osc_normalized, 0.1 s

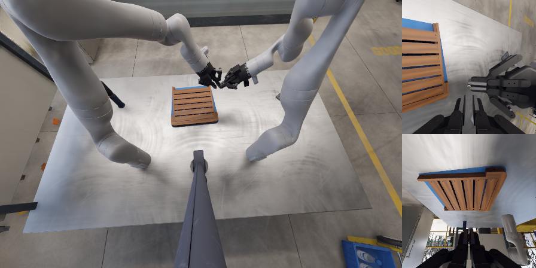R 402 -155 217, 0 77 -64, -100 0 -1, 2. L 383 -109 247, 0 -54 -84, 0 -84 54, 12. Camera -104 -3 800, 36 -2 -93, -6 -100 0

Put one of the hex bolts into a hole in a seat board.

[0.000, 0.000, 0.000, 0.000, 0.000, 0.000, 1.00, 0.017, -0.010, -0.023, 0.000, 0.000, 0.000, 0.71]
